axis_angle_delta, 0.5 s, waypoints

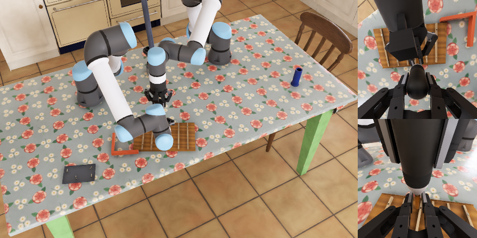R 473 -157 859, -85 27 -44, 30 95 0, 17. L 458 -152 954, 4 -3 -100, -50 -87 0, 35. Camera 1603 -565 2151, -62 28 -73, 42 91 -1

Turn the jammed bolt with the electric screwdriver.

right position: 0.0 -0.4 0.4; rotation: -0.08 -0.15 -0.99 11.1
left position: 0.0 0.0 0.2; gripper: 2.5
